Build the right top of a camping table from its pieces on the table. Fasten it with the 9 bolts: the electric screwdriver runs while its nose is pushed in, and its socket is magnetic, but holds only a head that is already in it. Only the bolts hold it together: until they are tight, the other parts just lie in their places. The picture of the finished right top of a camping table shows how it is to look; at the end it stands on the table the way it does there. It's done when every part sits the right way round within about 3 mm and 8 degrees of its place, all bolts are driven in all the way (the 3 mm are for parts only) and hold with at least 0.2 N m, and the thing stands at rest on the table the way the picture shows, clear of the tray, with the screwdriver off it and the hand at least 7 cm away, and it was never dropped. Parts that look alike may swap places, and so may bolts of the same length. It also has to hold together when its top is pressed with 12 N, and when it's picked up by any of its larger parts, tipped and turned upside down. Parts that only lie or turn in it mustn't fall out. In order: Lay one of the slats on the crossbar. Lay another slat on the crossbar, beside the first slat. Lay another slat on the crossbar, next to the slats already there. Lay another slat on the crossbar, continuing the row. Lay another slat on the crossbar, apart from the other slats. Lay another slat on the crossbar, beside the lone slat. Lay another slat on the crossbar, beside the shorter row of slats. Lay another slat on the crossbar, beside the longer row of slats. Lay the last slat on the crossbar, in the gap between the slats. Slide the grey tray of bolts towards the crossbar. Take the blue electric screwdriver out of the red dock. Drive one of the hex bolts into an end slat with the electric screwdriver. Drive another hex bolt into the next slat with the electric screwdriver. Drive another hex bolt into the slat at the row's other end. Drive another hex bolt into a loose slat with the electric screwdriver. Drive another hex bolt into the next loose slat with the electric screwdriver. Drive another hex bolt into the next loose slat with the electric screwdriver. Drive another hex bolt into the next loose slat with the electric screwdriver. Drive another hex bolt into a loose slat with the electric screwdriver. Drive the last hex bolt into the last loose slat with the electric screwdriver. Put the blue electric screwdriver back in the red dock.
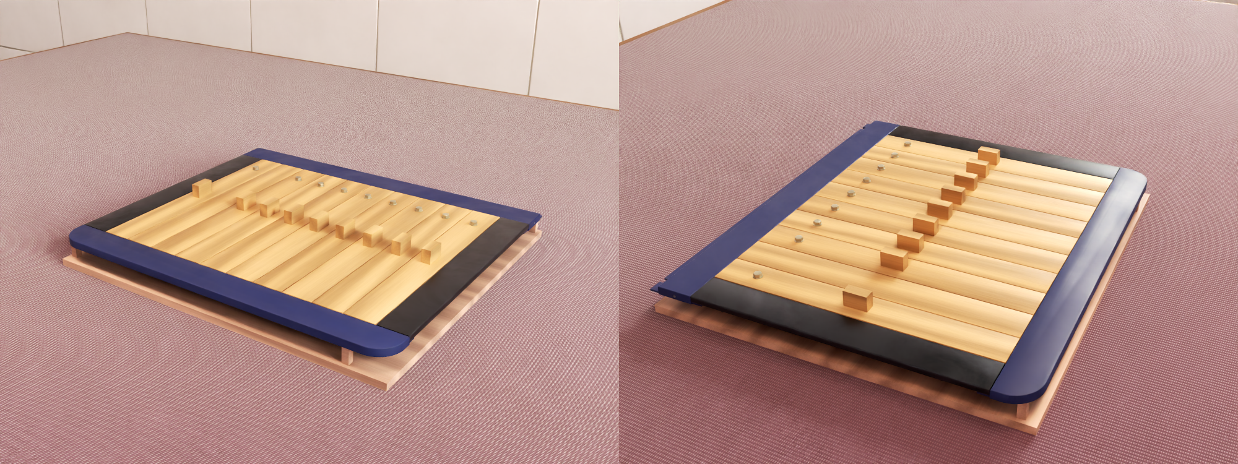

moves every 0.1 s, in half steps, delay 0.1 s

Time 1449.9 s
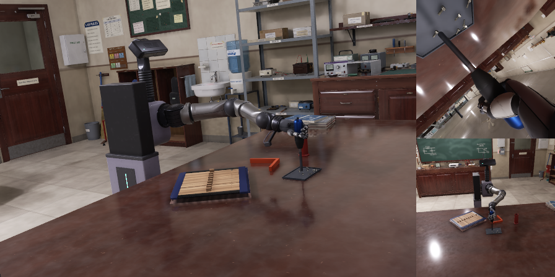C512 R577589652512513402599511513000t513541602i518548603m503536604r490540599e524570759

hold
Rm500497498
Rm500496497
Rt499509496m500497498
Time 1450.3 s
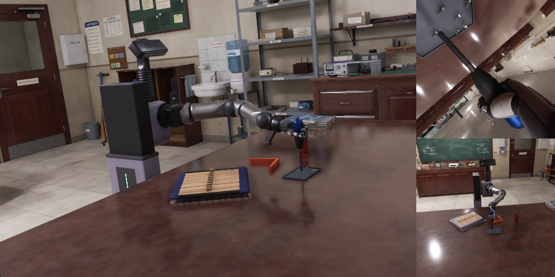C512 R577589652512513402599511513000t514541602i518548603m504536603r490541599e524570759

Rm500499499
hold
hold
Rt500508497
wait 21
Rm501499500
hold
hold
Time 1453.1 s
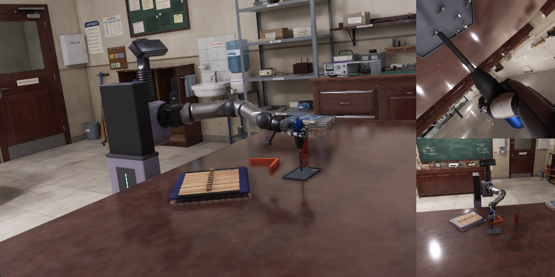C512 R577589652512513402599511513000t513541602i518548603m504536603r490541599e524570759

Rm500497498
Rm500496498
hold
Rm500498499
Rm500497498
hold
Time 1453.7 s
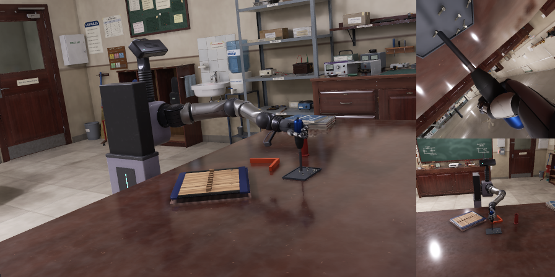C512 R577589652512513402599511513000t514540602i518548603m504536603r490541599e524570759

hold
Rm499496498
Rt498509496
hold
Rt497509496i499494498m499496497r500504502
hold
